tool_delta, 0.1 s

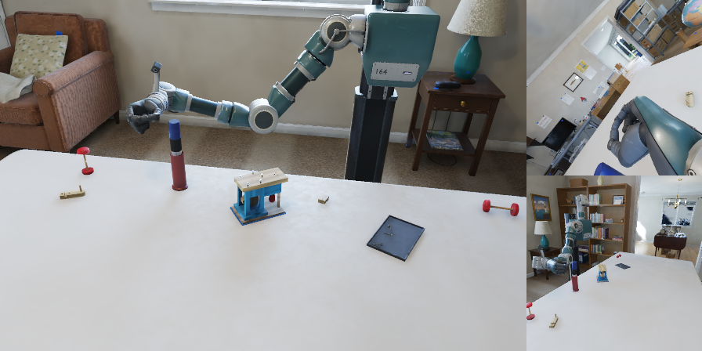R -296 444 1023, 51 1 -86, -86 0 -51, 0, tips 17 41 106, 19 51 107, 6 44 68, -10 42 60, -21 41 55. Base. Camera 662, 1 51 86, 100 -1 0

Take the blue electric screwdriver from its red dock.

R485503508500500500500t500503499i500498499m500500500l500500500 B500500500
